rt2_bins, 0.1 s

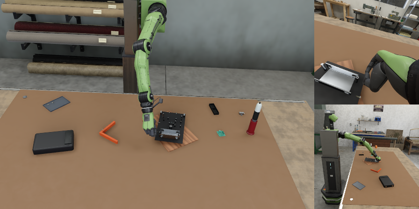R 83 -796 813, 34 -1 -94, -17 -98 -5, 0, tips 17 39 106, 19 52 108, 7 45 63, -10 44 55. Base. Camera 52 -2021 1953, 2 80 -60, 100 1 4

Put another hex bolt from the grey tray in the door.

0 128 128 127 126 127 128 255 128 128 128 128 128 128 128 128 128 128 128 128 128 128 128
